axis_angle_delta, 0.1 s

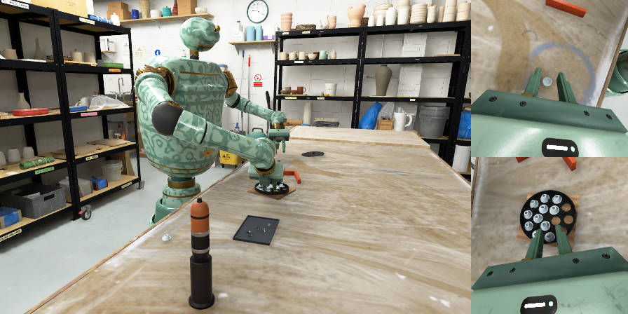R 487 -84 42, -16 68 -71, 97 23 0, 25. L 312 414 61, 35 -61 -71, -87 -50 0, 32. Base. Camera 919 -1040 385, -50 83 -23, 86 52 0

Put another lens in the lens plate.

left position: 0.0 0.0 -0.5
base: 0.0 0.0 0.0
